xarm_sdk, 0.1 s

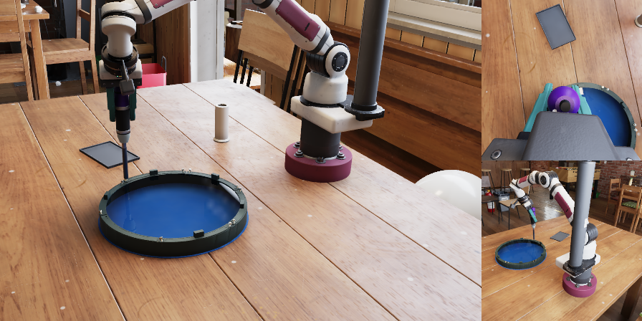R 483 -72 191, -10 -42 -90, -97 24 -1, 30. Camera 787 1018 585, -44 -80 -41, -88 47 3
arm.set_servo_cartesian([483.2, -71.7, 191.0, -179.6, -25.9, -104.2])
arm.set_gripper_position(321)

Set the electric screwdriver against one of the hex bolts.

arm.set_servo_cartesian([482.1, -71.8, 215.1, -179.7, -25.4, -103.6])
arm.set_gripper_position(0)
